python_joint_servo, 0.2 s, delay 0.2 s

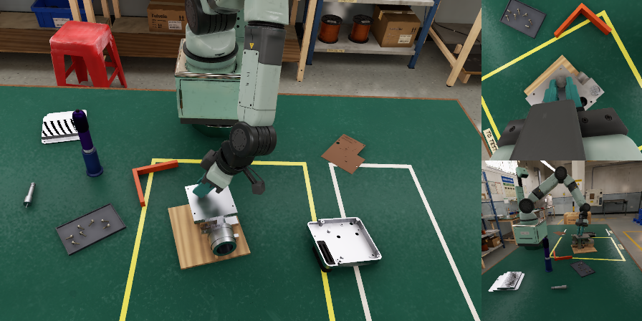R joints -25 49 -16 104 -20 46 135, 432 -35 135, -17 -49 -86, -95 30 1, 19. Camera 1090 14 869, -72 4 -70, 1 100 5
arm.servo_j([-0.428, 0.862, -0.282, 1.819, -0.346, 0.803, 2.363])
arm.gripper.move(0.019)

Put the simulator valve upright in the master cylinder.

arm.servo_j([-0.356, 0.853, -0.255, 1.797, -0.236, 0.811, 2.386])
arm.gripper.move(0.018)
